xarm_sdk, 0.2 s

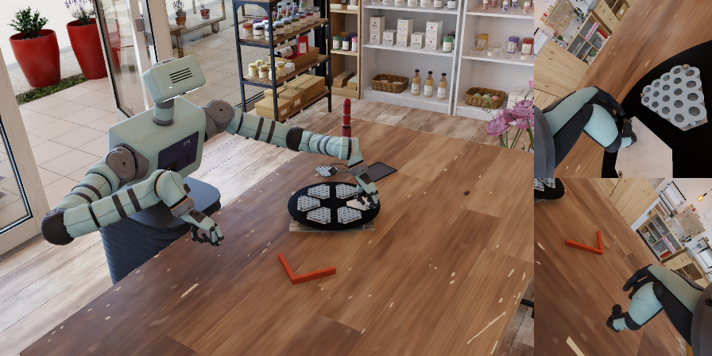R 504 -260 147, 0 0 -100, 98 18 0, 18, tips 14 18 91, 14 60 92, 5 36 62. L 699 288 36, -4 2 -100, -98 21 4, 7, tips 15 -25 90, 15 -54 92, 5 -36 62. Base. Camera 1402 -1101 1007, -55 68 -48, 80 59 -7
right.set_servo_cartesian([503.9, -259.6, 147.2, 179.9, -0.1, 100.1])
right.set_gripper_position(189)
right.move_thumb(13.8, 17.9, 90.7)
right.move_index(14.1, 60.3, 91.8)
right.move_middle(5.4, 36.5, 62.4)
left.set_servo_cartesian([698.6, 287.8, 35.8, 177.8, 0.5, -102.4])
left.set_gripper_position(78)
left.move_thumb(14.6, -24.9, 90.3)
left.move_index(14.8, -53.8, 92.0)
left.move_middle(4.8, -36.2, 61.7)
base.move(0.0, 0.0, 0.0)

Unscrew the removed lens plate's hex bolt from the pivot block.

right.set_servo_cartesian([504.0, -259.5, 147.2, 179.9, -0.1, 100.1])
right.set_gripper_position(192)
right.move_thumb(13.5, 17.6, 90.5)
right.move_index(14.2, 60.4, 91.7)
right.move_middle(5.4, 36.5, 62.5)
left.set_servo_cartesian([700.0, 287.7, 36.0, 178.3, 0.1, -117.9])
left.set_gripper_position(74)
left.move_thumb(14.6, -24.6, 90.3)
left.move_index(14.8, -53.4, 91.8)
left.move_middle(4.7, -36.3, 62.0)
base.move(0.0, 0.1, 0.0)
